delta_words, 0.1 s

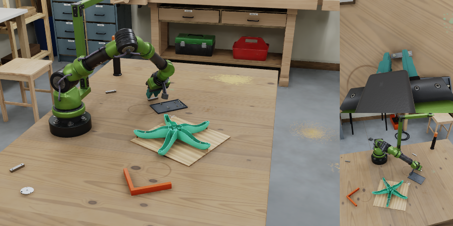R -88 773 1800, -32 77 55, 86 0 51, 27. Camera 809, 0 44 90, 100 1 0

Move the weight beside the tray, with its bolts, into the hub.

R right 6 up 6 away 9 tipaway 2 tipleft 1 open 26
